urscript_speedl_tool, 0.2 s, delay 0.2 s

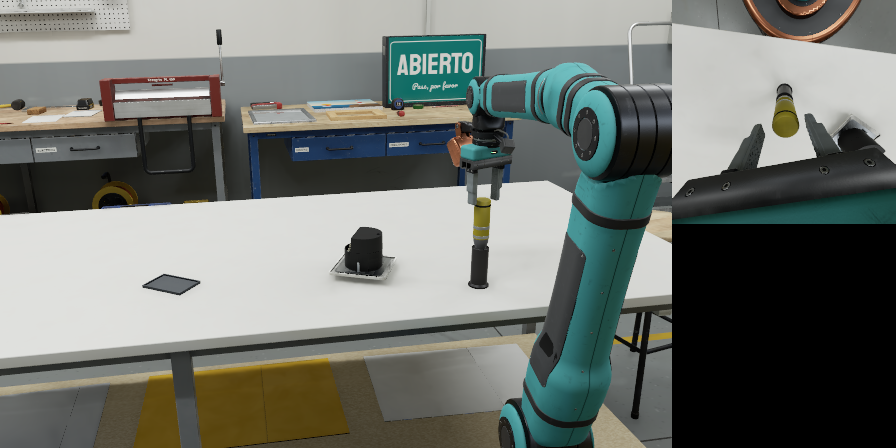R 324 391 1349, 0 100 1, -87 1 -49, 56. Camera 607, -1 32 95, 100 2 0

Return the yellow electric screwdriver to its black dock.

speedl(in_tool([0.001, -0.002, 0.001, 0.00, 0.00, 0.00]), a=5)
rq_move(124)
